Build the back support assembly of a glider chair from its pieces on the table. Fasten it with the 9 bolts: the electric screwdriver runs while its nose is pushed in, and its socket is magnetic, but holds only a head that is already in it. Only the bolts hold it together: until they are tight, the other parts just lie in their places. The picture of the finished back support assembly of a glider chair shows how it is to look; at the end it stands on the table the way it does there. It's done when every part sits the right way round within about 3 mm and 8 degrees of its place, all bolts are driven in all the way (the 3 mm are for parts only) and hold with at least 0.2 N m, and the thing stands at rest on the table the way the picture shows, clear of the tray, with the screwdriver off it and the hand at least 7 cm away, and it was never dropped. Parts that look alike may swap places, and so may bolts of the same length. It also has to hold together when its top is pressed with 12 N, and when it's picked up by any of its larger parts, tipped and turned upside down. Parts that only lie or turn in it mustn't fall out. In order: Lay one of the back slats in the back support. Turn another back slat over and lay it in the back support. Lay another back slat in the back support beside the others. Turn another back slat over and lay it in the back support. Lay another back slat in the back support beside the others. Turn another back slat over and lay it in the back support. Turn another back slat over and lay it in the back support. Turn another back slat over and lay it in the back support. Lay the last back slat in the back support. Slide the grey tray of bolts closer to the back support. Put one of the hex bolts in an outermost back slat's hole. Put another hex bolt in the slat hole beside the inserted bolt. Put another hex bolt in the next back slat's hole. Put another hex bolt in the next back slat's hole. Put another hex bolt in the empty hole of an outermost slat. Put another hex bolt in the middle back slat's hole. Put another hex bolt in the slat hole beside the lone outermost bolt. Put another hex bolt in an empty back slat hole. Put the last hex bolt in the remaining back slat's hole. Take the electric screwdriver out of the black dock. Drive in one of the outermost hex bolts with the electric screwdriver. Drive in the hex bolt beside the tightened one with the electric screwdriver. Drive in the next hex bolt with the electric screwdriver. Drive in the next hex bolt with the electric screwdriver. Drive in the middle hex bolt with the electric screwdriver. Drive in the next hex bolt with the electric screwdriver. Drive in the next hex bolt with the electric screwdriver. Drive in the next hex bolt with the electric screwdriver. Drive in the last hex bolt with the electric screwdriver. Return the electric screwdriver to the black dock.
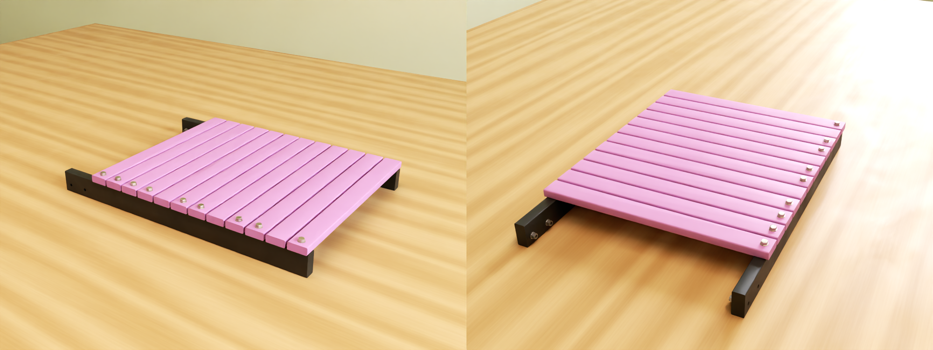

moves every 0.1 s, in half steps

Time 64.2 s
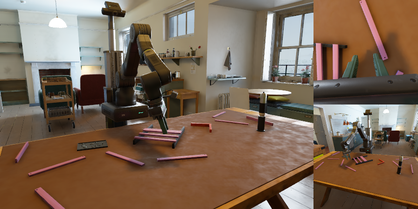C511 R504580480533594506489510401034e473463549

R469570450495470448500
R471570458493474450500
R478568465491478454500
R486560475492482462500
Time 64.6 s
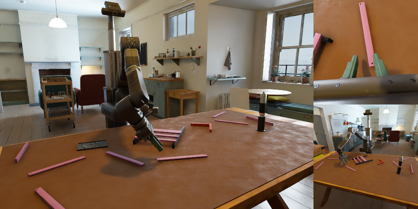C511 R498595471561578510510505401034e461481533

R493548484492486468500
R498534492495490478500
R498526498497496488500
R500518502
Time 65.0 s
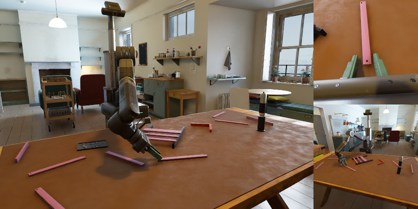C511 R497603469571570512517500401034e456493527

R500514502
R502510502498500500487
R500504502
R500500502500500500500
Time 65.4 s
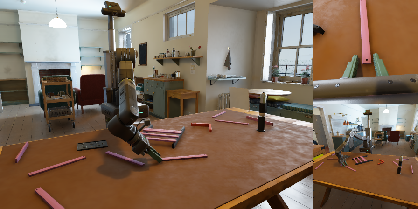C511 R497605469571570512517500401034e456495526

hold
hold
hold
R502498502500500500494
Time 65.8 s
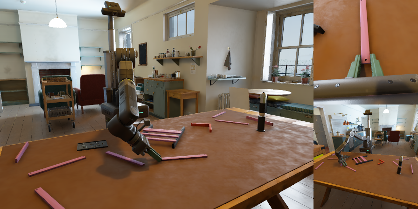C511 R497605469571569512517500401020e456495526

hold
hold
hold
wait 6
R500492502498500500500
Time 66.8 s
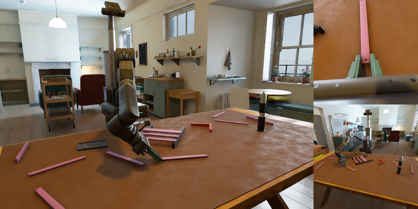C511 R498605469571570512517500401019e456495526

R498478502
R498458500496496506500
R502438500493490516500
R508424500490484527500
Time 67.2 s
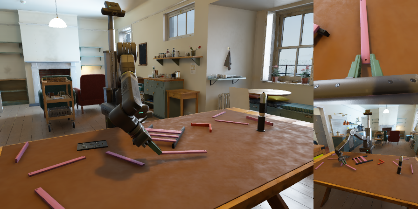C511 R498595468564575513522498402019e457488529

R512416501488480537500
R512414501487480543500
R514414501485482545500
R514416499483482545500
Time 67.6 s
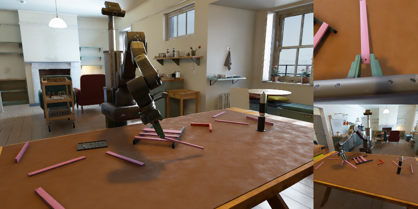C511 R500577468537592511536497407019e467474539

R516420497481484545500
R516424495479488545500
R514432495477490545500
R514438495477490545500
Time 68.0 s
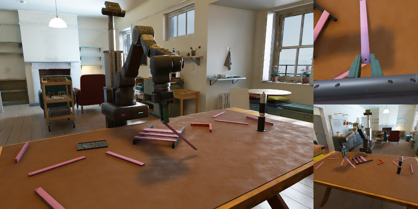C511 R503562467504600497546496411019e477466549

R514446495475492546500
R516454495475494546500
R516462495473494544500
R514468495473494544500
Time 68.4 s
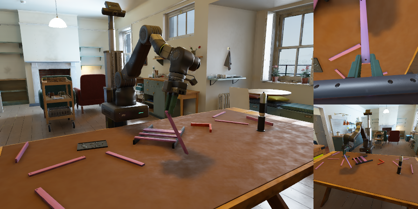C511 R507552465472594478551495414019e487464556

R512476495473492544500
R512484493473492544500
R510492493472492542500
R508502496472490542500
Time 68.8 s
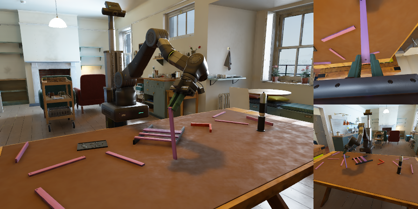C511 R509549464447574459558496419019e496468559

R508520498476488540500
R512532503482490533500
R519532515489494523500
R532528530496496508500
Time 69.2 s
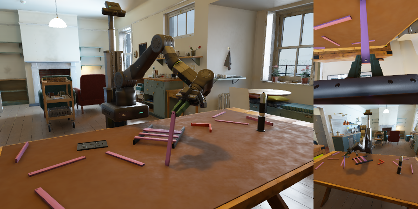C511 R514555465436556447563499423020e503476559

R543530541508498494500
R549540547517500483500
R555552551524500472500
R559564552530500464500
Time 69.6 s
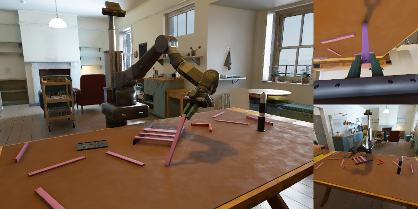C511 R526562476445569453564499424020e508476563

R553568551536502460500
R547574549538500460500
R545576543536500458500
R545576541536500458500
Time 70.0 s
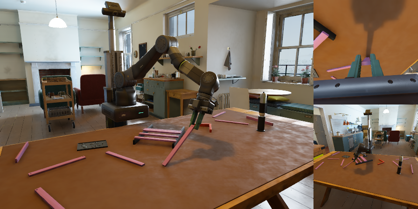C511 R537578485468591473564500423020e509476564

R536580534534500458500
R528582526530500462500
R521572519526502468500
R517562513521500475500
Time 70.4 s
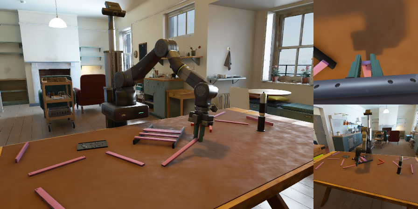C511 R543594490490599492564500423020e508482559

R510548507515500481500
R504538504509500485500
R502532504507500490500
R500530502
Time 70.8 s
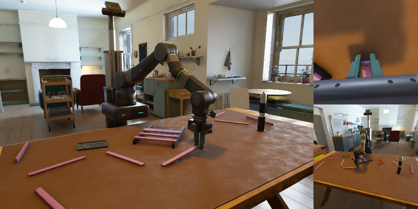C511 R544603491499600499564500423020e507487555

R500524500502500496500
R498518500500500498514
R498508500500500498513
hold
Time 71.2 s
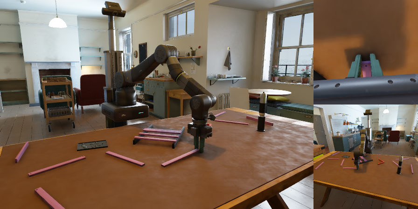C511 R544607491500600499564499423028e508490554

hold
R498498502
hold
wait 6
R498496500
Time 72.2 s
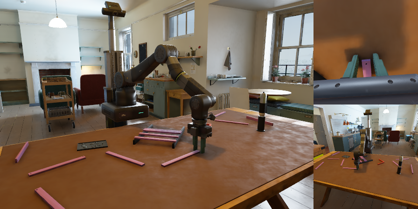C511 R544606491500600499564499423033e508490554

R492488494498500502500
R481478485496500504500
R462476468496500506500
R443478451494500508500
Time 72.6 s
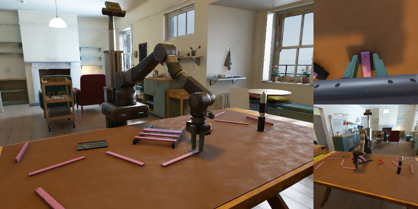C511 R540603487498600497564500423033e506488553

R428482438493500508500
R422484431493500508500
R422488431493500508500
R426492434493500508500
